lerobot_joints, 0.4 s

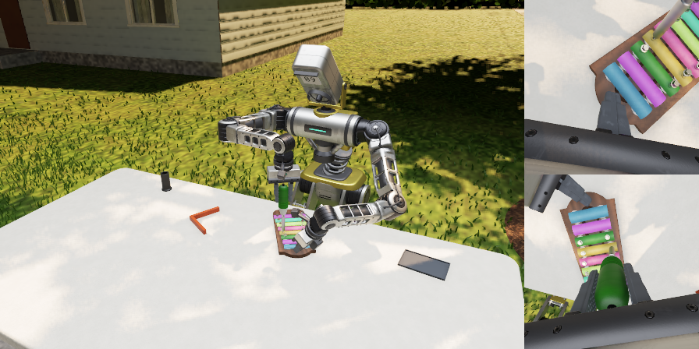R joints 94 12 -87 92 -86 94 42, 411 15 167, 0 0 -100, 63 -78 0, 36. L joints 47 29 -42 79 -101 91 110, 483 115 29, -12 -52 -85, -97 23 0, 0. Torso joints 338. Base. Camera 1456 612 835, -75 -50 -43, -54 84 -2
{"right_j1.pos": 94.1, "right_j2.pos": 12.0, "right_j3.pos": -86.7, "right_j4.pos": 92.2, "right_j5.pos": -85.6, "right_j6.pos": 94.0, "right_j7.pos": 41.7, "right_grip.pos": 33, "left_j1.pos": 46.8, "left_j2.pos": 28.6, "left_j3.pos": -42.2, "left_j4.pos": 79.5, "left_j5.pos": -100.8, "left_j6.pos": 91.1, "left_j7.pos": 110.4, "left_grip.pos": 0, "t1.pos": 338.3, "forward.pos": 0.0, "left.pos": 0.0, "turn_left.pos": 0.0}

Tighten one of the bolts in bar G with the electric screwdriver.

{"right_j1.pos": 94.0, "right_j2.pos": 12.0, "right_j3.pos": -86.8, "right_j4.pos": 92.1, "right_j5.pos": -85.7, "right_j6.pos": 93.9, "right_j7.pos": 41.7, "right_grip.pos": 24, "left_j1.pos": 46.6, "left_j2.pos": 28.5, "left_j3.pos": -42.4, "left_j4.pos": 79.2, "left_j5.pos": -101.1, "left_j6.pos": 90.9, "left_j7.pos": 110.2, "left_grip.pos": 0, "t1.pos": 338.1, "forward.pos": 0.0, "left.pos": 0.0, "turn_left.pos": 0.0}
